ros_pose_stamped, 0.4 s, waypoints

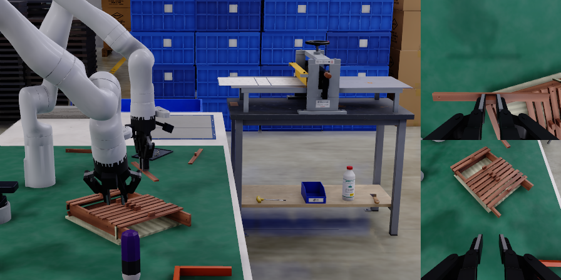R 389 -288 171, 0 50 -86, 100 0 0, 28. L 419 168 124, 0 0 -100, 42 -91 0, 17. Camera 585 -1731 669, 2 97 -24, 100 -2 0
right_pose: {position: {x: 0.3894, y: -0.2875, z: 0.1713}, orientation: {x: -0.682, y: -0.683, z: -0.184, w: 0.185}}
right_gripper: {position: 0.0281}
left_pose: {position: {x: 0.4194, y: 0.1677, z: 0.1242}, orientation: {x: 0.977, y: 0.213, z: 0.002, w: 0.001}}
left_gripper: {position: 0.0170}

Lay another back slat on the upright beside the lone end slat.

right_pose: {position: {x: 0.3893, y: -0.2877, z: 0.1714}, orientation: {x: -0.683, y: -0.683, z: -0.184, w: 0.184}}
left_pose: {position: {x: 0.3827, y: 0.1268, z: 0.1230}, orientation: {x: 1.000, y: -0.003, z: 0.002, w: 0.001}}
left_gripper: {position: 0.0113}
